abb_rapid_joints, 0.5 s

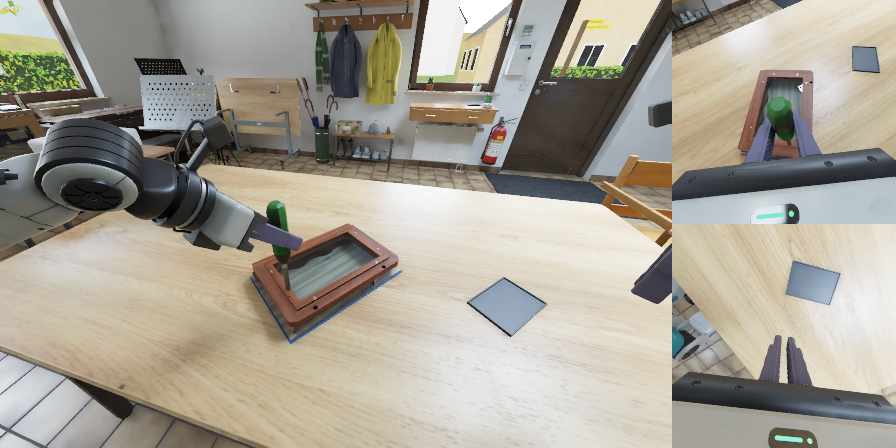R joints 125 74 -94 104 -72 115 -2, 369 -400 213, 0 1 -100, 59 -81 -1, 10. L joints 85 51 -64 124 74 -71 34, 499 87 193, 55 -46 -70, -64 -77 0, 30. Torso joints 216. Base. Camera 159 0 445, 84 0 -55, 0 -100 0
T_ROB_R: MoveAbsJ [124.6,74.4,-94.5,104.4,-72.4,115.3,-2.0], vmax, fine, tool0;
T_ROB_R: g_MoveTo 10.3;
T_ROB_L: MoveAbsJ [84.6,50.6,-64.3,123.7,74.2,-71.5,33.7], vmax, fine, tool0;
T_ROB_L: g_MoveTo 29.6;
Set_torso [216.3];
Set_base [0.0,0.0,0.0];

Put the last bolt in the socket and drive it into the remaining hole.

T_ROB_L: MoveAbsJ [83.5,51.1,-64.7,124.3,73.2,-70.7,33.8], vmax, fine, tool0;
T_ROB_L: g_MoveTo 0.1;
